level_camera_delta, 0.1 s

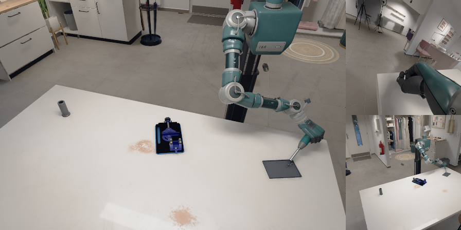R 722 855 761, 37 93 -8, 53 -28 -80, 0, tips 35 65 102, 20 40 66, 5 37 68, -9 30 68, -21 28 68. Base. Camera 886, 0 66 75, 100 0 0

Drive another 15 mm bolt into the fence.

R493502509512492512500t498502499i500507490m499506487r498512478l500510477 B500500500
